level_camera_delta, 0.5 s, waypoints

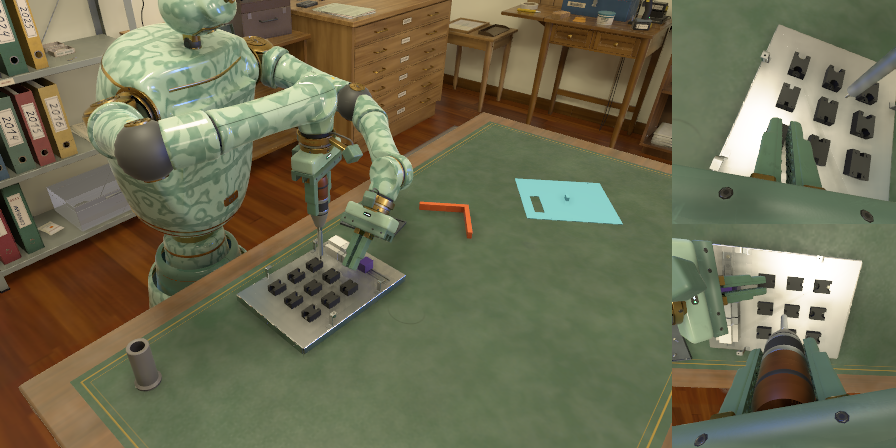R -37 535 851, 1 100 0, -45 0 -89, 38. L 27 689 856, -42 73 -54, -79 -1 61, 6. Base. Camera 775, 0 57 82, 100 1 0

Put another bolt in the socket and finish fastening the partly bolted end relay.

R489543429500500500490 L494529490500499499502
